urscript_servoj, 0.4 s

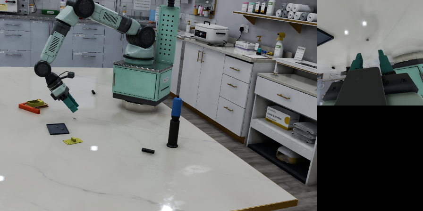R joints 30 64 -1 92 22 62 13, 369 -171 58, -31 56 -77, -88 -48 0, 44. Camera 1778 731 598, -90 -32 -29, -36 93 10
servoj([0.5304, 1.1103, -0.0215, 1.6033, 0.3865, 1.0873, 0.2237])
rq_move(135)

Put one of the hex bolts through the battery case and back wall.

servoj([0.6159, 1.3974, 0.0303, 1.2131, 0.3850, 1.5635, 0.2464])
